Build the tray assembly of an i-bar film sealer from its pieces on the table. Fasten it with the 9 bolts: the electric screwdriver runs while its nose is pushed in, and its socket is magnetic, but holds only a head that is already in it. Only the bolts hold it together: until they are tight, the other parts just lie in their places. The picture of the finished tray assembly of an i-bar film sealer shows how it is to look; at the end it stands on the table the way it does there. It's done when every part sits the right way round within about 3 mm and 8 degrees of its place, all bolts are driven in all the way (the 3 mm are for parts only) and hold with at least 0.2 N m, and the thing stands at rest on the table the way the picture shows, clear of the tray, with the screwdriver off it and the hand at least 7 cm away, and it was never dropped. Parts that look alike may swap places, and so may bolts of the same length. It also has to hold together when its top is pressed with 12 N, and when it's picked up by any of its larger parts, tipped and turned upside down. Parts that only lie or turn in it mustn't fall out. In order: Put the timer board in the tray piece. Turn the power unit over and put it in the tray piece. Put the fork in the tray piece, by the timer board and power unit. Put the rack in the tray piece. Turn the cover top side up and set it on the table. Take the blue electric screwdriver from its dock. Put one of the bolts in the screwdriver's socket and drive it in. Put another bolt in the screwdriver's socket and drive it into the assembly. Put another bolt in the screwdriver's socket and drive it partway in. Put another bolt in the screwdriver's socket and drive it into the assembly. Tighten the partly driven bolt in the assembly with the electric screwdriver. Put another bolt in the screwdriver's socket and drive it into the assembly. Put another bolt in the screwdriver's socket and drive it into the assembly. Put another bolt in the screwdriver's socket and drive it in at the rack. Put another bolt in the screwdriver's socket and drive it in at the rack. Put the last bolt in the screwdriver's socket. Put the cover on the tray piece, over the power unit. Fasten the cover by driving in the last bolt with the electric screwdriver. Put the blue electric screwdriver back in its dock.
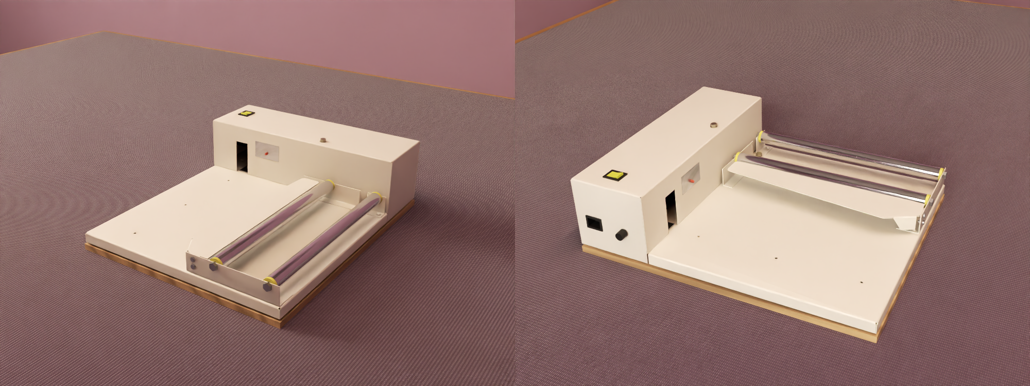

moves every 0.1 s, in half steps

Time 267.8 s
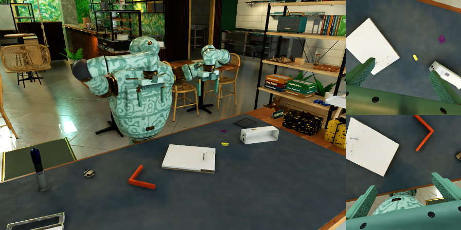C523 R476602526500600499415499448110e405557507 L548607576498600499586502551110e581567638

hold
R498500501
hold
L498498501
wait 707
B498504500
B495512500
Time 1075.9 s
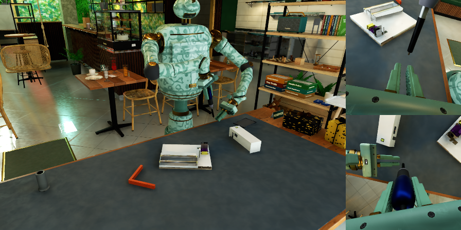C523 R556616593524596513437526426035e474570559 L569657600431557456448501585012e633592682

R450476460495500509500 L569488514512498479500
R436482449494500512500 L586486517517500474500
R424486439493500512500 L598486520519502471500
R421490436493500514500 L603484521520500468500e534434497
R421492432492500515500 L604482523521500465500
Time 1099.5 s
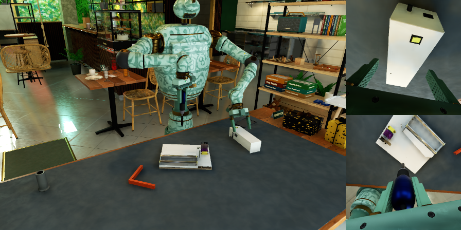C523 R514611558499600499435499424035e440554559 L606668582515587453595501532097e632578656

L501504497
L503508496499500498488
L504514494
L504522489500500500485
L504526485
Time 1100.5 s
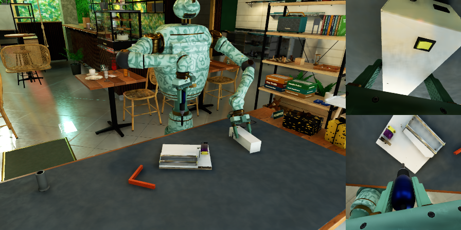C523 R514611558499600499435499424035e440554559 L608677577516587452595501533082e626583652

hold
hold
L501498502500500500460
L501498502500500500460
L500498500500500500460
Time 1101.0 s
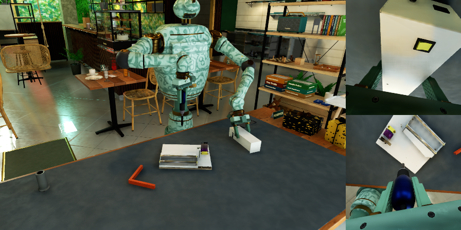C523 R514611558499600499435499424035e440554559 L608677577516587452595501532070e626583652

L500498500500500500490
L500498500500500500490
L500496500500500500490
L500492500
L500482500
L500474500
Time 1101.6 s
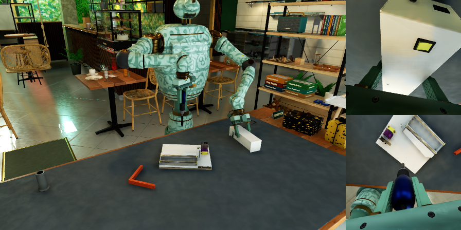C523 R514611558499600499435499424035e440554559 L608676577516587453595501533070e627583652

L501460502e516476501
L501452502
L500440500
L498436501
L501440502e521464503
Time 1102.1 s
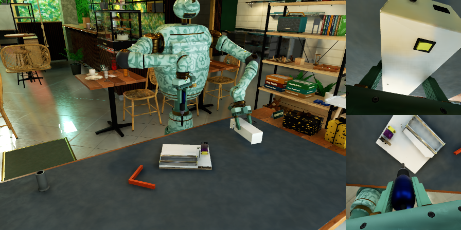C523 R514611558499600499435499424035e440554560 L608663577516587453595501532070e632575654

L498450501
L498466501
L498478501
L500488500
hold
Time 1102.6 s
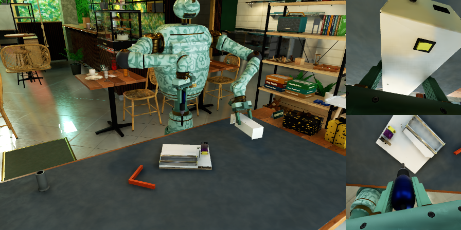C523 R514611558499600499435499424035e440554559 L608655577516587453595501533070e635570654

hold
hold
hold
hold
hold
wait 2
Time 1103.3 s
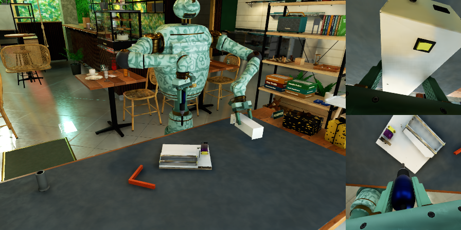C523 R514611558499600499435499424035e440554559 L608655577516587453595501533070e635570654

hold
hold
hold
hold
hold
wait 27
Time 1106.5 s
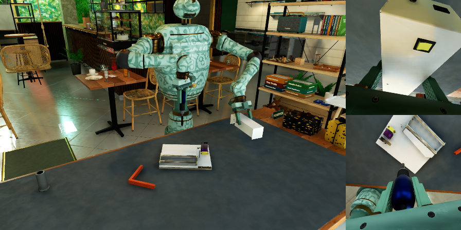C523 R514611558499600499435499424035e440554559 L608655577516587453595501533070e635570654

hold
hold
hold
hold
hold
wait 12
